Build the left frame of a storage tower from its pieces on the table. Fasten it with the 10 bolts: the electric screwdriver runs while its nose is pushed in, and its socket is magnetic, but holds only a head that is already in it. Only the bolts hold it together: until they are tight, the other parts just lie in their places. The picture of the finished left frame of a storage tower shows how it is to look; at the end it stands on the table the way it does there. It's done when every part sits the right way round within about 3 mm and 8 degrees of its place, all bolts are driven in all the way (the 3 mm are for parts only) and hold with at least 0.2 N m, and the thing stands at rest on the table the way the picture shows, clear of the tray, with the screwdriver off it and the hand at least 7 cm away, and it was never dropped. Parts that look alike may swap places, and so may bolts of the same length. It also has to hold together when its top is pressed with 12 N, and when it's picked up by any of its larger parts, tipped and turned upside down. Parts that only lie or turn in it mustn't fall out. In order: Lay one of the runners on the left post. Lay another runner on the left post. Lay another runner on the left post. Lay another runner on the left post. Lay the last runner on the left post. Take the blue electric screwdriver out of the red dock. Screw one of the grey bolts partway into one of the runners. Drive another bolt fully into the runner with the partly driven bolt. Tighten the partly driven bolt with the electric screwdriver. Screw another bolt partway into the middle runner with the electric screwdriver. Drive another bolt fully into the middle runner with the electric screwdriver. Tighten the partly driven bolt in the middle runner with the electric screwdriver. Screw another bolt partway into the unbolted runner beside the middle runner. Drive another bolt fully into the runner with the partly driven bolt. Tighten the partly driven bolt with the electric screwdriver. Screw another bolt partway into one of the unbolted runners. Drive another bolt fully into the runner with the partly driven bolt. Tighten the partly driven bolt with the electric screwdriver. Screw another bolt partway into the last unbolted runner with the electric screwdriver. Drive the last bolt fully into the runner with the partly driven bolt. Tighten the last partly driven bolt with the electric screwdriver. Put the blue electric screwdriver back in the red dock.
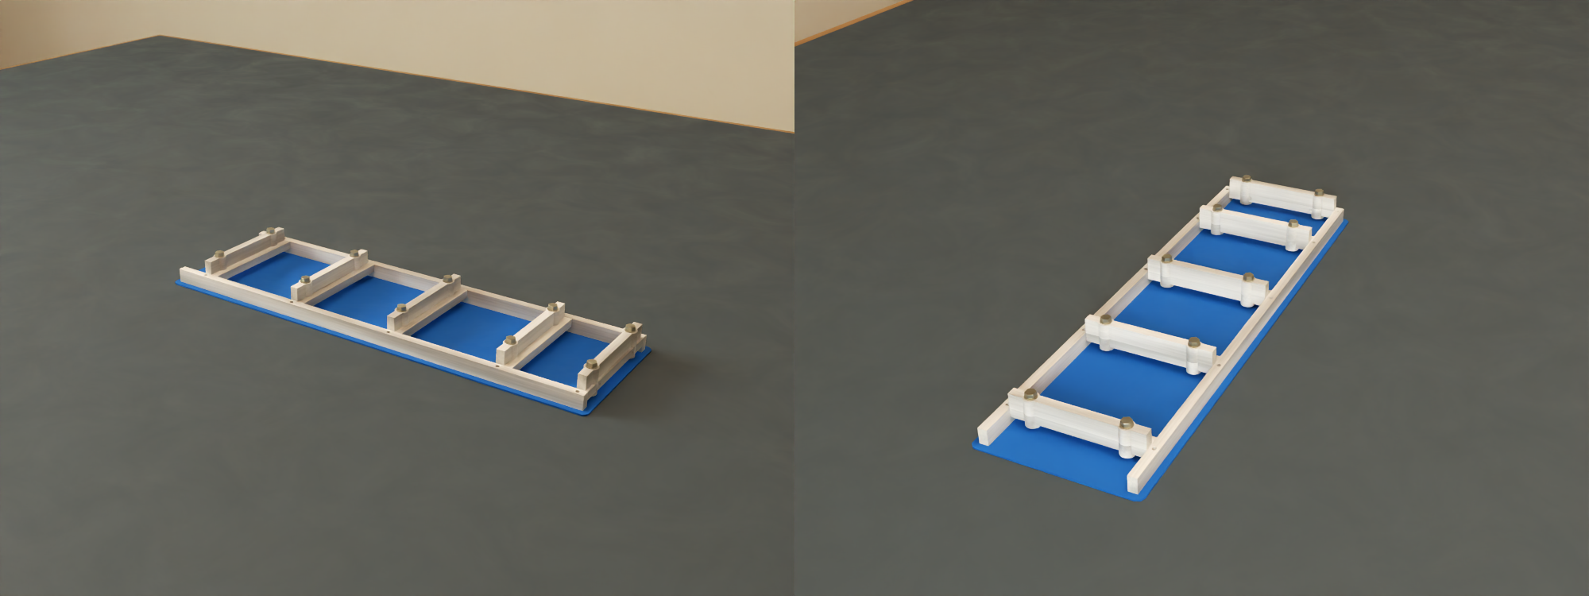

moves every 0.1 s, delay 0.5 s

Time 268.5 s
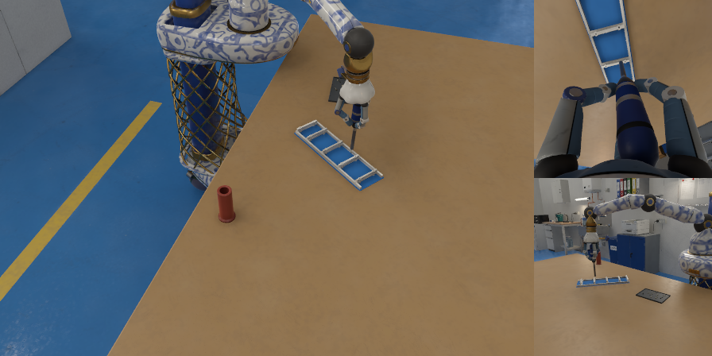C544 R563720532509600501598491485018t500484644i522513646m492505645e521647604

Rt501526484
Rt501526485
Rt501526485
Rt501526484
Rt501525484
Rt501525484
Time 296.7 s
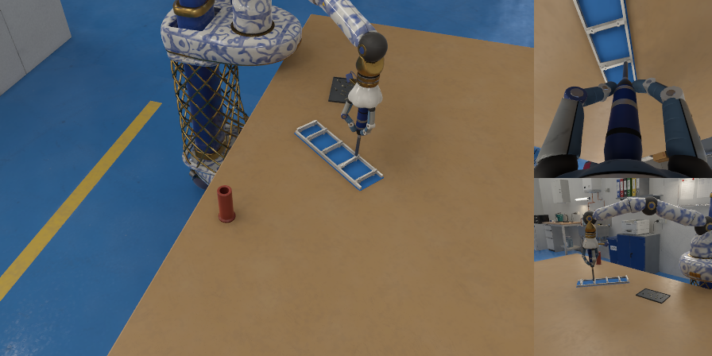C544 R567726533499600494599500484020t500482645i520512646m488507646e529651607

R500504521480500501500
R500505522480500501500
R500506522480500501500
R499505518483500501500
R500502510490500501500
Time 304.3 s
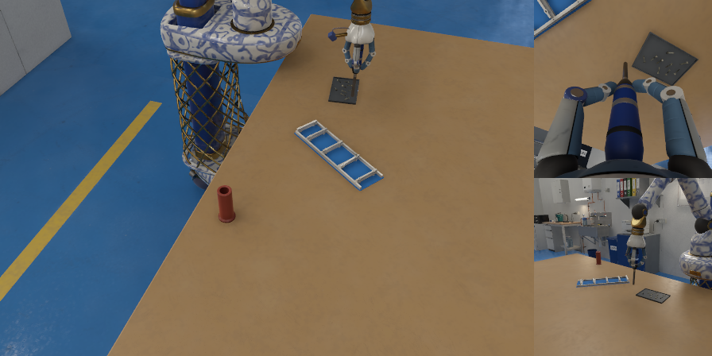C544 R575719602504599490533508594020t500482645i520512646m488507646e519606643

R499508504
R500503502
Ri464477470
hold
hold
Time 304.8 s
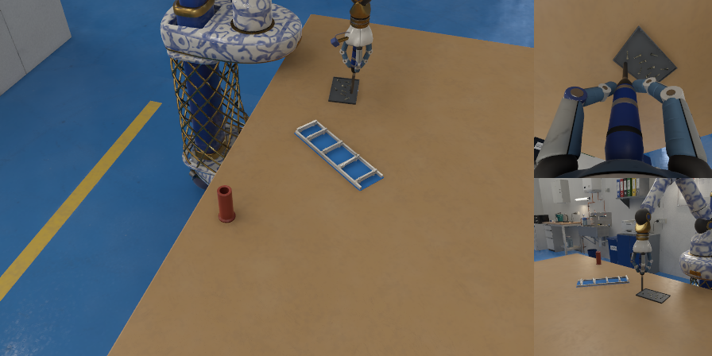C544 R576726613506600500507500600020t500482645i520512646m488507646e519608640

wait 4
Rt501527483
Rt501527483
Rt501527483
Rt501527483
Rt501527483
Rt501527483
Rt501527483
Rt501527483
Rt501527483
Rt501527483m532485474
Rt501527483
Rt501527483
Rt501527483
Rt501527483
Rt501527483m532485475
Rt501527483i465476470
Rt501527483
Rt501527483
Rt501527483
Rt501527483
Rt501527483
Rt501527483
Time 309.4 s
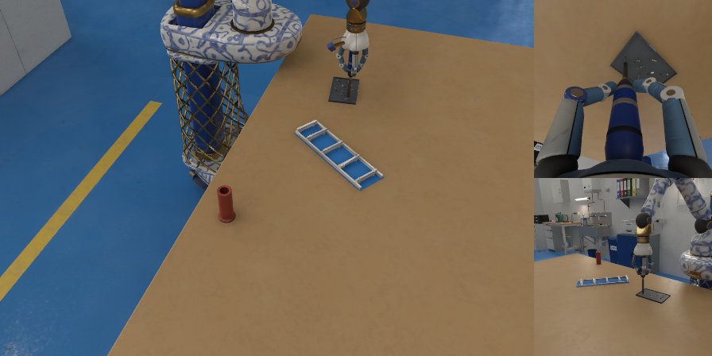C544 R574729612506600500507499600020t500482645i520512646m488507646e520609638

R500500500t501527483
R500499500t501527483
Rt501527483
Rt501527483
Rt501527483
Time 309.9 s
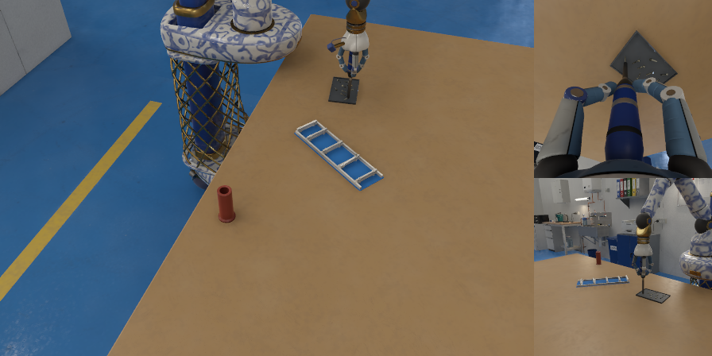C544 R574730613506600500507499600020t500482645i520512646m488507646e520609638

Rt501527483
Rt501527483
Rt501527483
R497499500500499500500t501527483
R493500501500498500500t501527483
R488500501500497500500t501527483
R484500502500497500500t501527483
R481500502500496500500t501527483
R480500501500496501500t501527483
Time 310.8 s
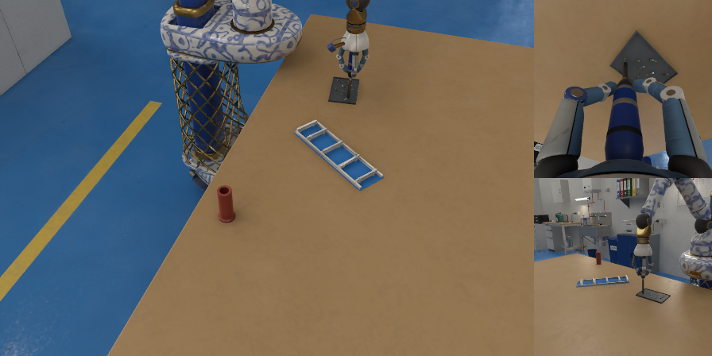C544 R574730613506600500507499600020t500482645i520512646m488507646e520609638

R483500500500496501500t501527483
R487500499t501527483
R491500498t501527483
R494500497t501527483
R497500498500499500500t501527483
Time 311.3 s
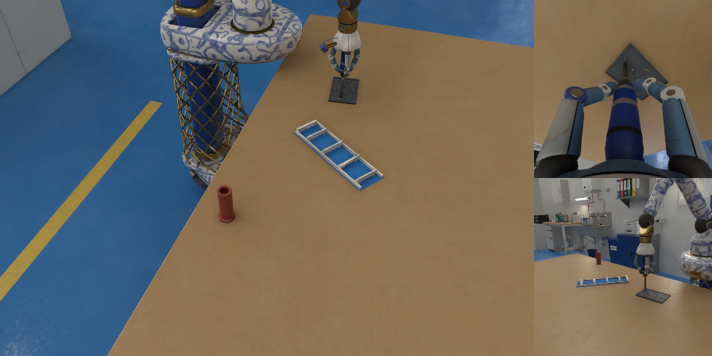C544 R566730614506600500501500600020t500482645i520512646m488507646e516607639

Rt501527483
Rt501527483
Rt501527483
Rt501527483i464476468
Rt501527483
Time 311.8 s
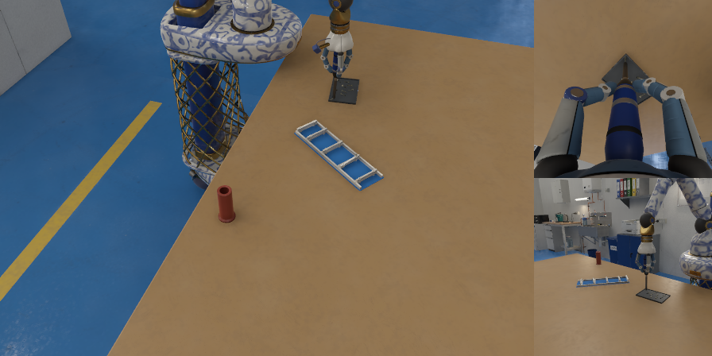C544 R561730613506600501499500600020t500483645i520512646m488507646e513605639

R499499500t501527484m530485477
R500497500t501527483
R502496501499500502500t501527483
R505495503497500504500t501527483
R510496507494500509500t501527483
R515497511492500513500t501527483
R521501514489500517500t501527483
R524505516486500521500t501527483m530486477
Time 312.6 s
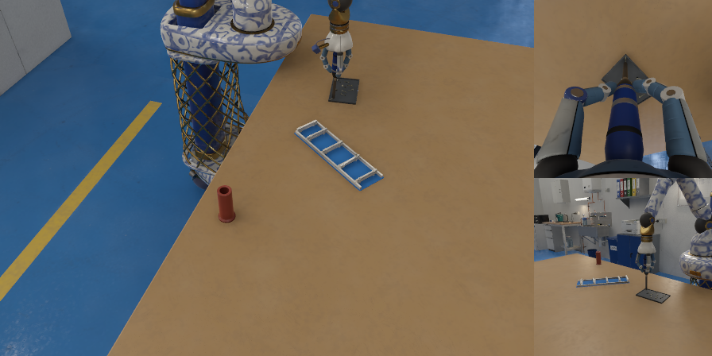C544 R561730613506600501498499600020t500482645i520512646m488507646e512605639

R525510517484499523500t501527483
R525513517483499523500t501527483
R524515516484499523500t501527483i465475468
R524517515484500523500t501527483
R521520514484500522500t501527483
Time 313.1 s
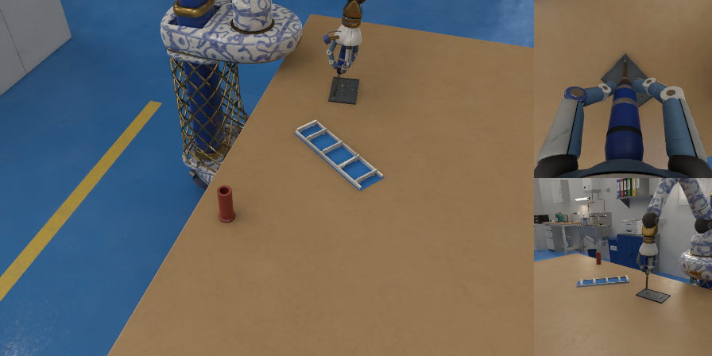C544 R566729616488599490497509600020t500482645i520512646m488507646e524607645

R518522513485499522500t501527483
R514522511487499520500t501527483
R511521508488499517500t501527483
R507517505491499512500t501527483
R504513504495500507500t501527483
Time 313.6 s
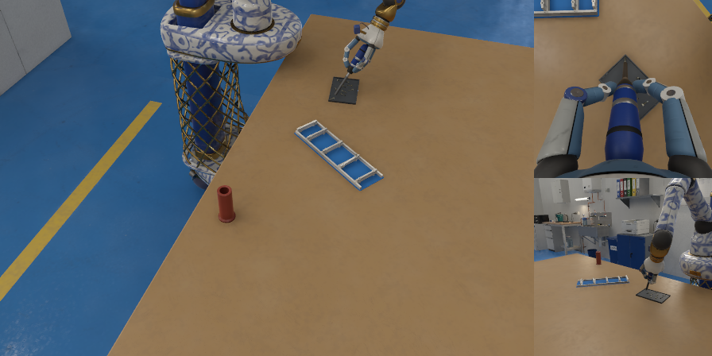C544 R577734623453582468488530595020t500482645i520512645m488507646e553627653

R501508502498500503500t501527483
R500504500t501527483
R500501500t501527483
R500500500t501527483
Rt501527483m530487478
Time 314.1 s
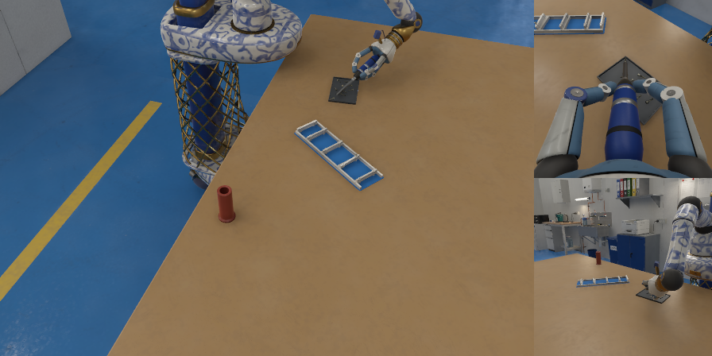C544 R585745628428550452473545586020t500482645i519512645m488507646e571657663

Rt501527483
Rt501527483
Rt501527483
Rt501527483
Rt501527483i465474468
Rt501527483
Rt501527483
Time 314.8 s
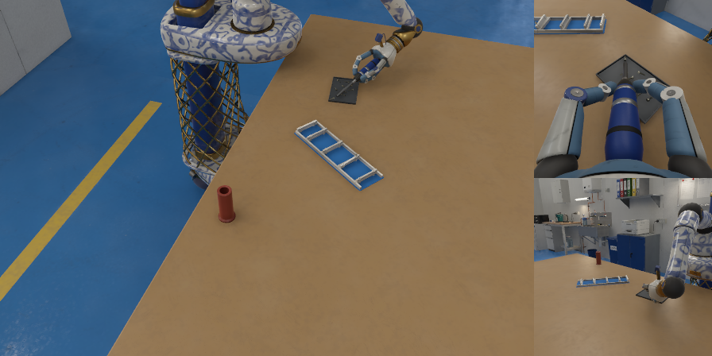C544 R585747629427547451472545585020t500482645i519512645m488507646e572662664

Rt501527483
Rt501527483
R500501500t501527483
R500502500t501527483
Rt501527483
Rt501527483
Rt501528483
Rt501528483
Rt501527483
Rt501527483
Rt501528483
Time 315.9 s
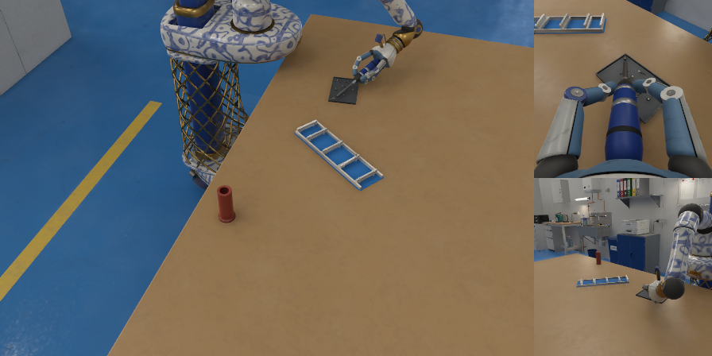C544 R585748629426547451472545585020t500482645i520512645m488507646e573662664

Rt501528483
Rt501528483
Rt501527483
Rt501527483
Rt501528483
Rt501528483m530488479
Rt501528483
Rt501528483
Rt501528483i465474468
Rt501528483 B499498500
Rt501528483 B497496500
Rt501528483 B496494500
Rt501528483m529487479 B497495500
Rt501528483
Rt501528483 B499499500
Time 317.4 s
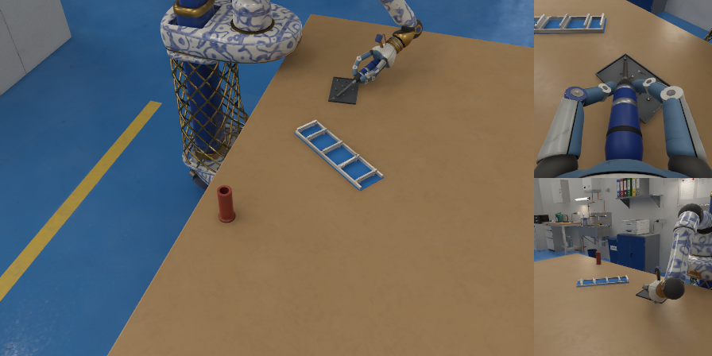C544 R585748629426547451472545585020t500482645i520512645m488507646e573662664

Rt501528483 B498498500
Rt501528483
Rt501528483
Rt501528483
Rt501528483
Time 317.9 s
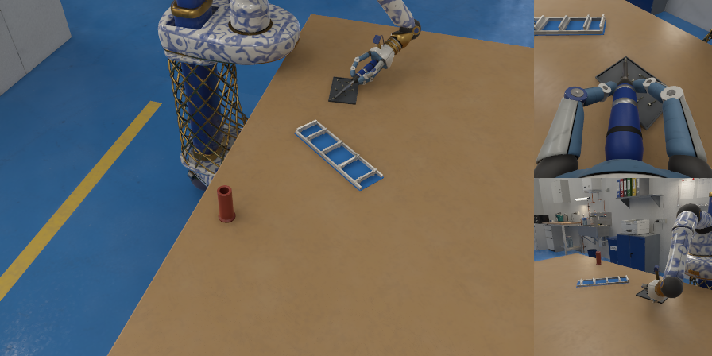C544 R584748627426547451472545585020t500482645i520512645m488507646e571662662

Rt501528483
Rt501528483
Rt501528483
Rt501528483i466473468
Rt501528483
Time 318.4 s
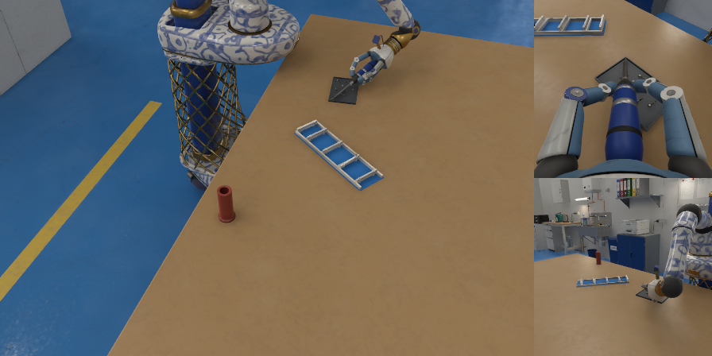C544 R583748627426547451472545585020t500482645i520512645m488507646e570662662

Rt501527483
Rt501527483
Rt501527483
R500499499500501500500t501528483m529488479
R501499498500502500500t501527483i465474468
R501500497500503500500t501527483
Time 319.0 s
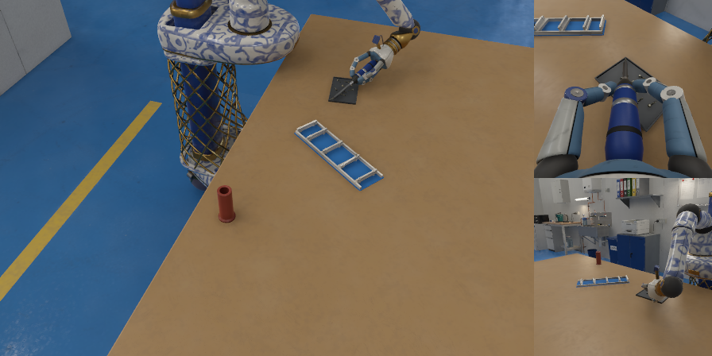C544 R583748627426547451472545585020t500482645i520512645m489507646e570662662

R501500496500504499500t501528483
R500499496497505497500t501528483
R499499497491506494500t501528483
R499500499486507492500t501528483
R499500499485508491500t501528483
R499499499485508491500t501527483
R499499499485508491500t501527483
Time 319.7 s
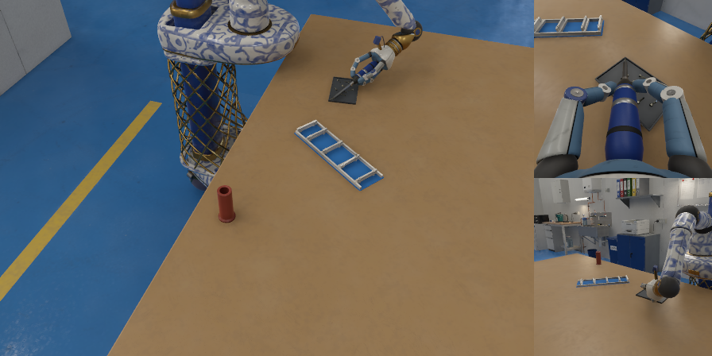C544 R583748626425547453475545586020t500482645i520511645m489507646e570664660

R500499500485508491500t501527483m528487480
R500500500485508490500t501528483
R499500499485508490500t501527483
R499499499486508491500t501527483
R499499499486509491500t501527483
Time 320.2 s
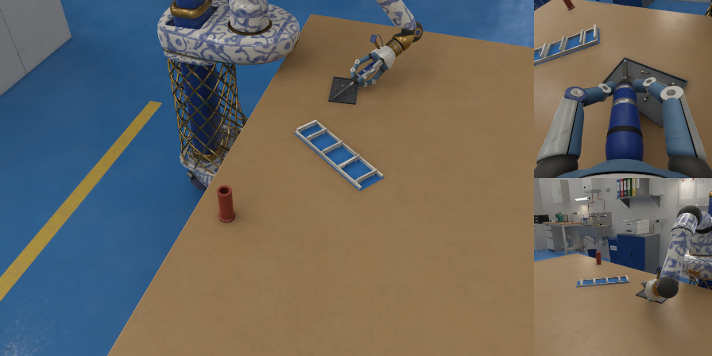C544 R583747625424546453493566575020t500482645i520512645m489507646e570664663

R499499499486508490500t501527483
R499499499485508490500t501527483
R499499500485508491500t501527483
R499500500486509491500t501527483
R499499500486508490500t501527483
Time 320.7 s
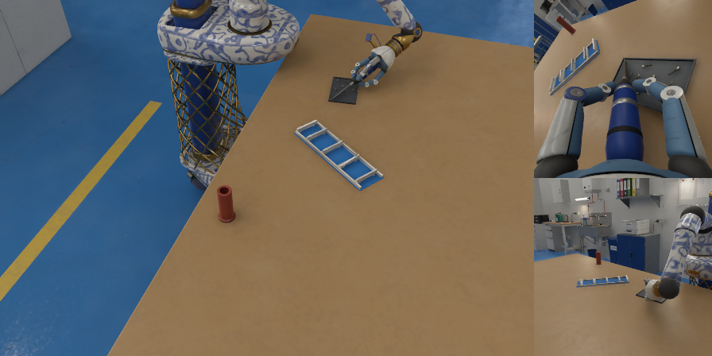C544 R583747625425544451514583553020t500482645i520511645m489507646e571665666

R499499499485508490500t501527483
R499499500485508491500t501527483
R499499500486508491500t501527483
R499499500486508491500t501527483
R499499499486509490500t501527483
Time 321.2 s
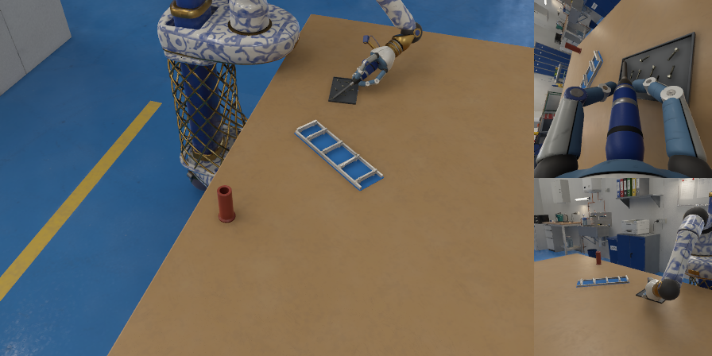C544 R583747625424542451534591526020t500482645i520511645m489507646e571666669

R499499499486509490500t501527483
R499499500485508491500t501527483
R499499500485508491500t501527483
R499499500486508490500t501527483
R499499500486508490500t501527483
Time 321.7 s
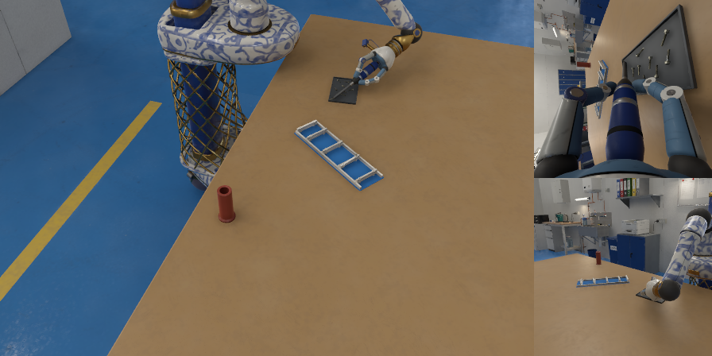C544 R583746625423540450549587495020t500482645i520511645m489507646e572667672

R499499500486508491500t501527483
R499499500486508491500t501527483
R499499500489506493500t501527483
R499498500495503496500t501528483m527487480
Rt501528483
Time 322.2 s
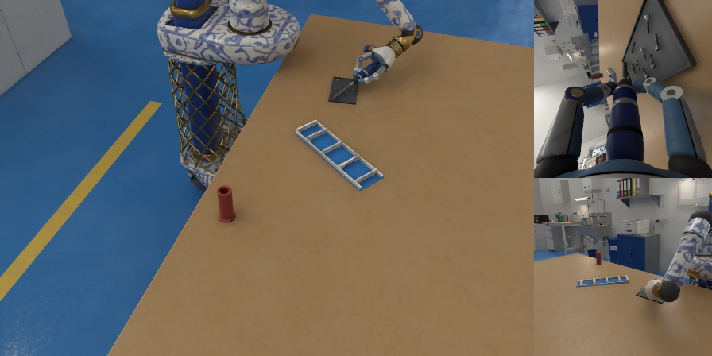C544 R582746625422539450559573464020t500482645i520511645m489507646e572669674

R499498499t501527483
Rt501527483
Rt501528483
Rt501528483
Rt501528483
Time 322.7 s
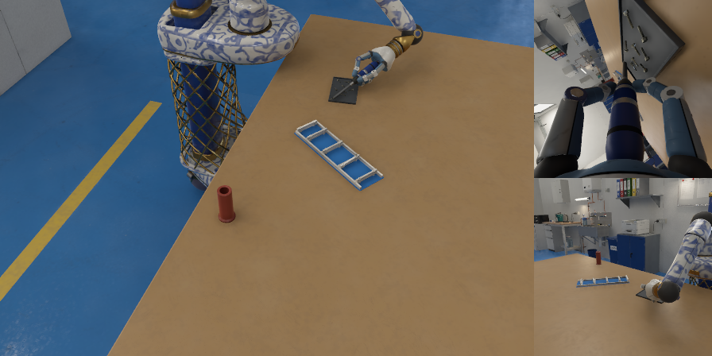C544 R582746625421537451561556444020t500482645i520511645m489507646e572670676

Rt501527483
Rt501527483
R500499500t501528483
R500499501t501528483m527487481
R501499502t501527483
R503498503t501527483
R504497504t501527483
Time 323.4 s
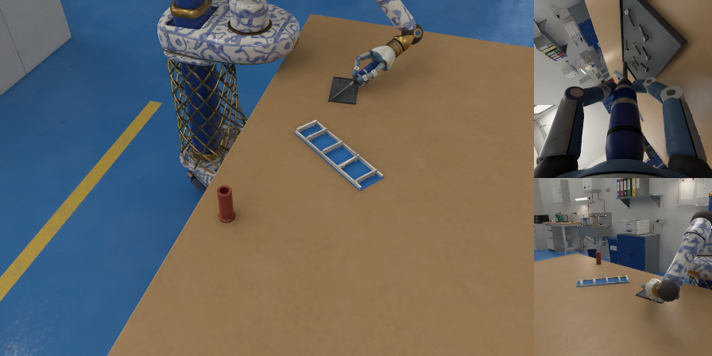C544 R582745625421538451562556444020t500482645i520511645m489507646e572669676

R505495506t501528483
R505491508501500498500t501528483
R504487509502500496500t501528483
R500483505505500492500t501528483
R496479500508501488500t501528483
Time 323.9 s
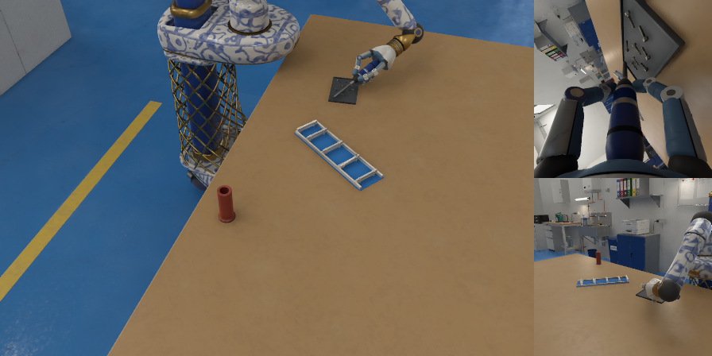C544 R583745626421538451562556444020t500482645i520511645m489507646e572670676

R492474496511501483500t501528483e482436498
R488472494512500479500t501528483
R484473491513500477500t501528483
R481475488514500477500t501528483
R479477487515500477500t501528483
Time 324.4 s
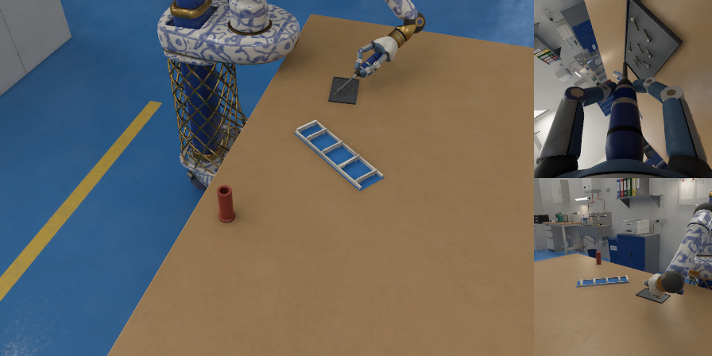C544 R584739629425547453566553447020t500482645i520511645m489507646e571662678

R478479487514500477500t501528483
R477483486514501477500t501528483
R476486486514501478500t501528483
R478489487513500480500t501528483m526487481
R481491488511500483500t501528483
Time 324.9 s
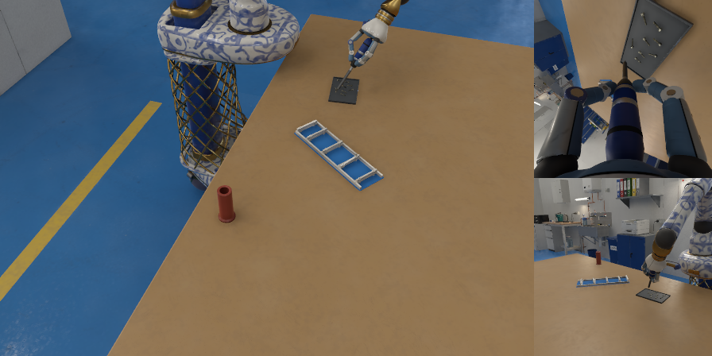C544 R577728625450580467583534456020t500482645i520511645m489507646e556627674

R487495492508500487500t502528483
R492497495506500492500t502527483
R496498498503500496500t502527483
Rt502527483
Rt502527483
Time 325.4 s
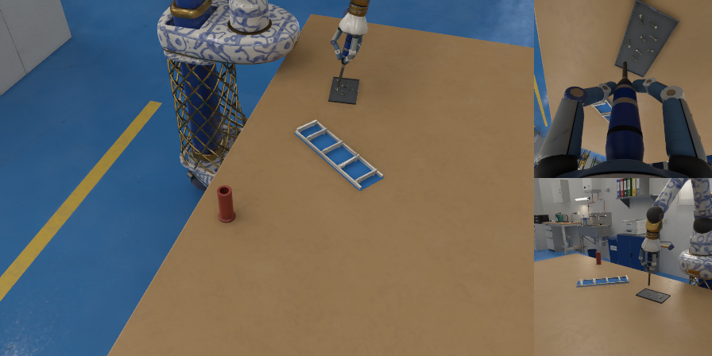C544 R566721619487598488592507461020t500482645i520511645m489507646e529605663

Rt502527483
Rt502527483
Rt502527483
Rt502527483
Rt502527483
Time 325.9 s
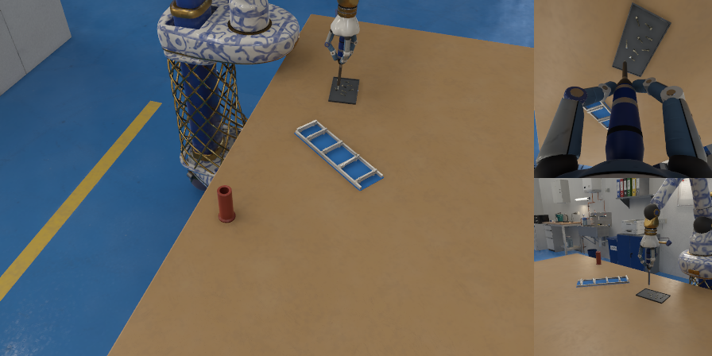C544 R563720617498600494592500461020t500482645i520511645m489507646e521601659

Rt502527483
Rt502527483
Rt502527483
Rt502527483
Rt502527483
Rt502527483
Rt502527483
Rt502527483
Rt502527483
Rt502527483
Rt502527483
Rt502527483
Rt502527483
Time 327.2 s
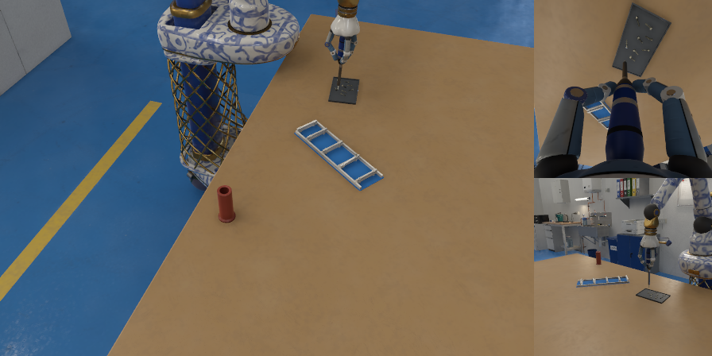C544 R563720617497600494592500461020t500482645i520511645m489507646e521601659

Rt502527483
Rt502527483
Rt502527483
Rt502527483
Rt502527483
Rt502527483
Rt502527483
Rt502527483m526487482
Rt502527483
Rt502527483
Rt502527483 B504494500
Rt502527483 B509487499
Rt502527483 B511485499
Rt502527483
Rt502527483
Rt502527483
Rt502527483m525487482
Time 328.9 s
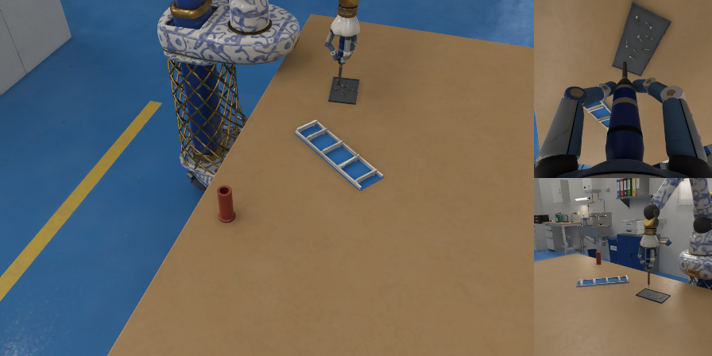C544 R564720616498600494592500461020t500482645i520511645m489507646e521601658

Rt502527483
Rt502527483
Rt502527483
Rt502527483
Rt502527483
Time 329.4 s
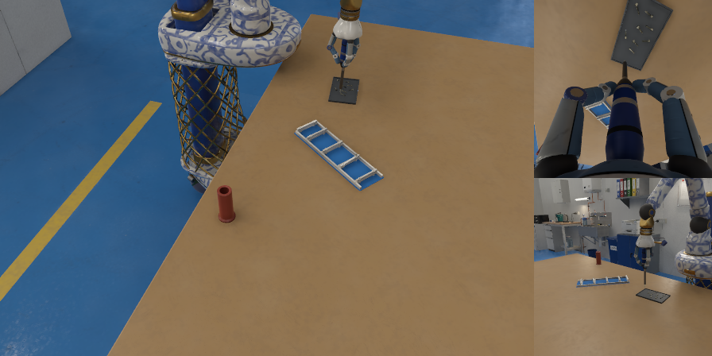C544 R565720612497600494592500461020t500482645i520511645m489507646e522601654

Rt502527483
Rt502527483
Rt502527483
R500498496t502527483
R499497490t502527483
R499495480t502527483
R499493471500499500500t502527483
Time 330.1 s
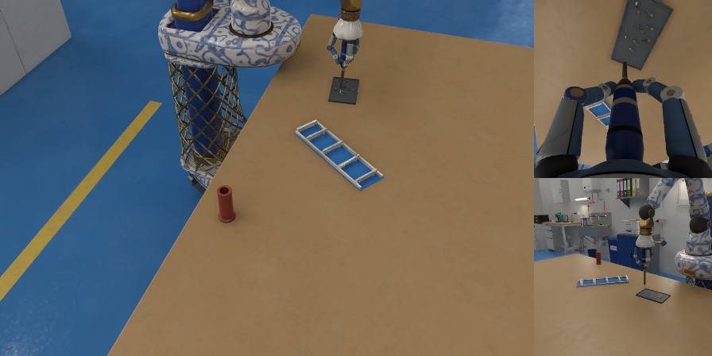C544 R565720612497600494592500461020t500482645i520511645m489507646e522601653

R498493461500497500500t502527483
R498495453500495500500t502527483m525488482
R497497449500493500500t502527483
R497499449500492499500t502527483
R497500449500492499500t502527483
R497500449499492499500t502527483
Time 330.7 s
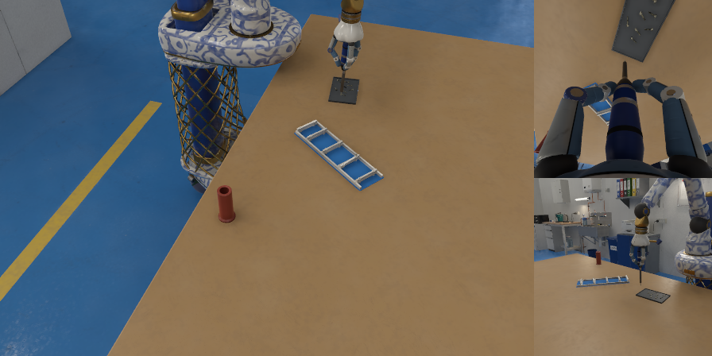C544 R564719604497600494592500461020t500482645i520511645m489507646e523602650

R497499449499492500500t502527483
R497499449499492500500t502527483
R497499448499492499500t502527483
R497499449499492499500t502527483
R497498449499492499500t502527483
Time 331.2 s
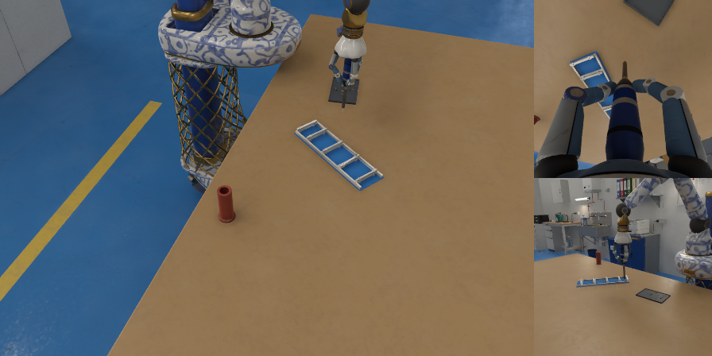C544 R563717582499600495596500472020t500482645i520511645m489507646e525609636

R497499448499492499500t502527483
R497500451499492499500t502527483
R496501457499493499500t502527483
R496503466499495500500t502527483
R498505475499497500500t502527483
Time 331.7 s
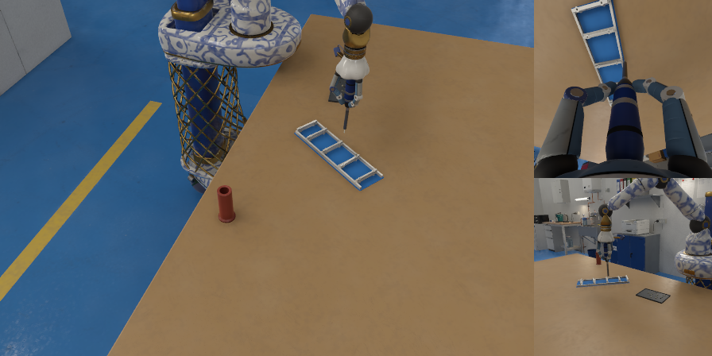C544 R560718555500600495599499486020t500482645i520511645m489507646e526620620

R499506484t502527483
R499505491t502527483
R499503495t502527483
R500501497t502527483
Rt502527483
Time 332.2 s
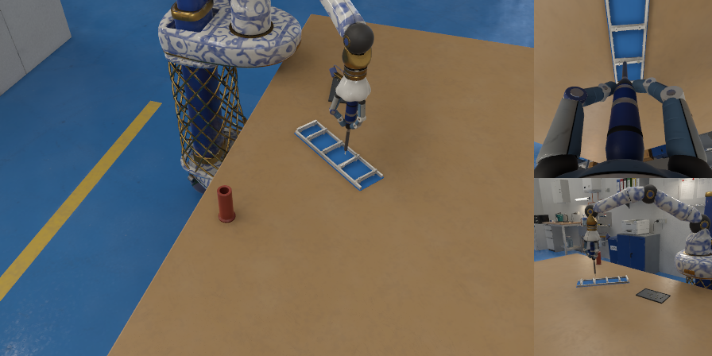C544 R558718530501600495600499500020t500482645i520511645m489507646e525637604

R500499500t502527483
Rt502527483
Rt502527483
R500499500t502527483
Rt502527483
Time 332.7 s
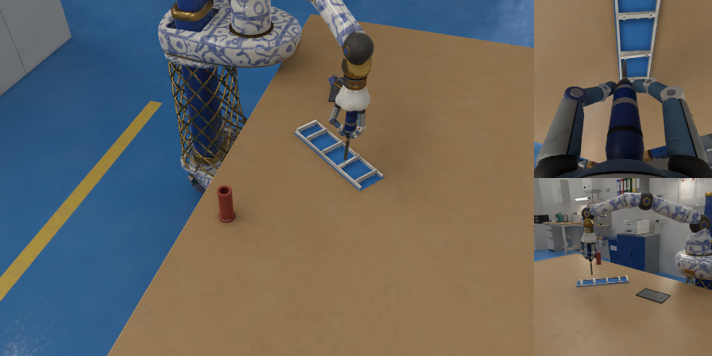C544 R557721523501600495600499501020t500482645i520511645m489507646e524644600

Rt502527483
Rt502527483
Rt502527483
Rt502527483
Rt502527483
Rt502527484m525488483
Rt502527484
Rt502527483
Rt502527483
Rt502527483
Rt502527483
Rt502527484
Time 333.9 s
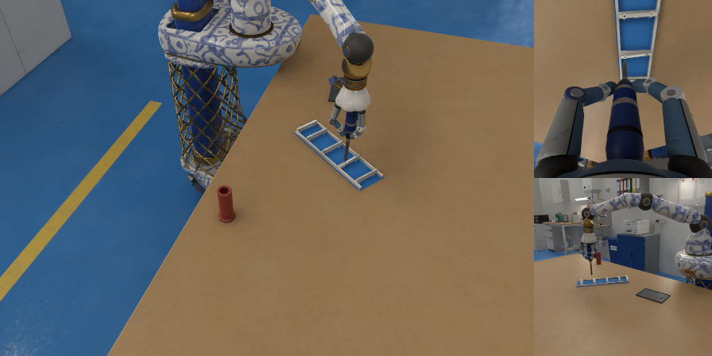C544 R557721523501600494600499501020t500482646i520511645m489507646e524644600

Rt502527484 B498502500
Rt502527483 B496504500
Rt502527483 B496505500
Rt502527483
Rt502527484
Rt502527484
Rt502527483
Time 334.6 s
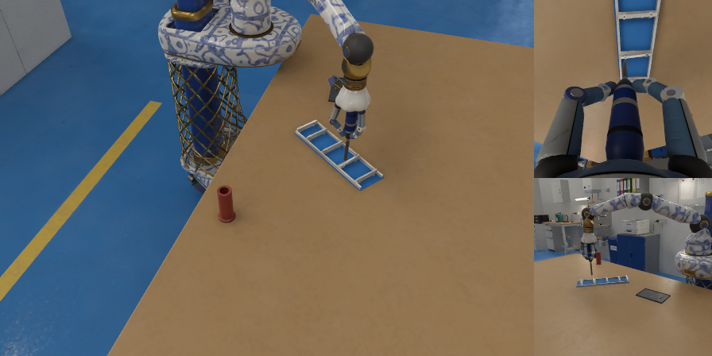C544 R557721524501600494600499501020t500482646i520511645m489507646e524644601

Rt502527483m524488483
Rt502527483
Rt502527484
Rt502527484
Rt502527484
